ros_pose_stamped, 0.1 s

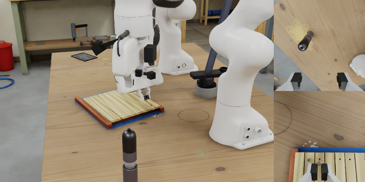R 314 120 73, -20 51 -83, 93 36 0, 6. L 438 542 330, 0 0 -100, -50 -86 0, 60. Camera 587 1299 625, -18 -90 -40, -98 21 -2
right_pose: {position: {x: 0.3142, y: 0.1195, z: 0.0728}, orientation: {x: -0.540, y: -0.791, z: -0.163, w: 0.237}}
right_gripper: {position: 0.0061}
left_pose: {position: {x: 0.4382, y: 0.5424, z: 0.3298}, orientation: {x: -0.965, y: 0.260, z: 0.000, w: 0.001}}
left_gripper: {position: 0.0596}

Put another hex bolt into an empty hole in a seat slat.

right_pose: {position: {x: 0.3142, y: 0.1196, z: 0.0708}, orientation: {x: -0.540, y: -0.791, z: -0.163, w: 0.237}}
right_gripper: {position: 0.0000}
left_pose: {position: {x: 0.4381, y: 0.5424, z: 0.3298}, orientation: {x: -0.965, y: 0.260, z: 0.000, w: 0.001}}
